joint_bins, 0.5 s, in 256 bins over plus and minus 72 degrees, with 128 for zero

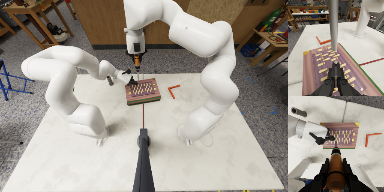R joints 30 14 18 72 -4 96 37, 434 38 403, -1 0 -100, 18 -98 0, 31. L joints 9 14 -1 129 70 77 -142, 437 69 164, -24 -89 -39, -97 26 0, 2. Camera -91 -1 794, 53 -1 -85, -1 -100 0

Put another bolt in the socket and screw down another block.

128 128 128 129 128 127 128 0 128 128 128 128 128 128 128 0
